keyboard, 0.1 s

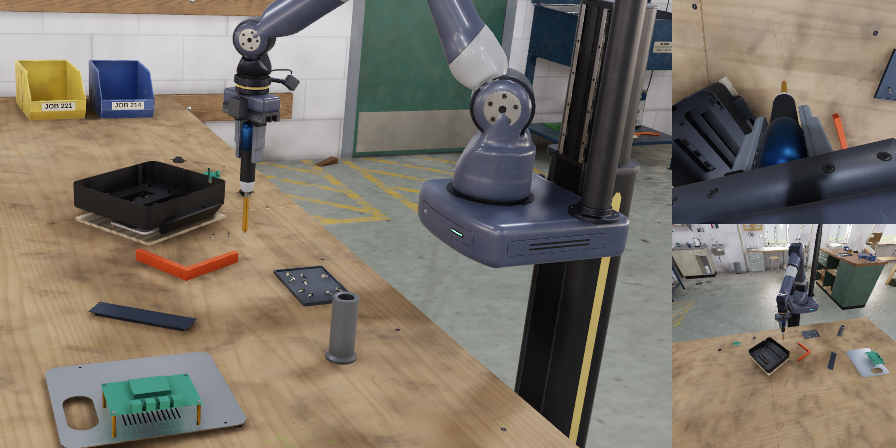R -131 494 1762, 0 100 0, 74 0 -67, 34. Base. Camera 664, 3 33 94, 100 -8 0

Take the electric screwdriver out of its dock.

> x34
